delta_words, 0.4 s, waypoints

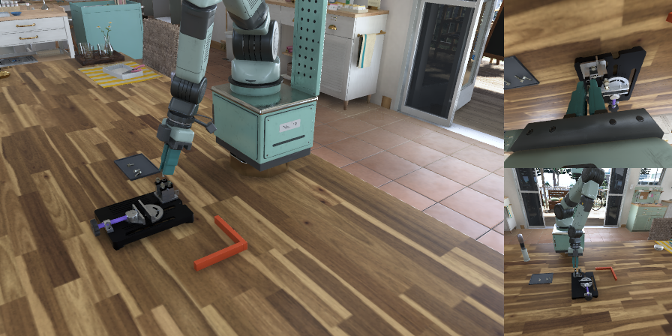R -220 514 948, -30 94 -17, 56 3 -83, 11. Camera 613, 0 47 88, 100 -1 0

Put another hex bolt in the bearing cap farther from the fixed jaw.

R right 1 down 4 close 11
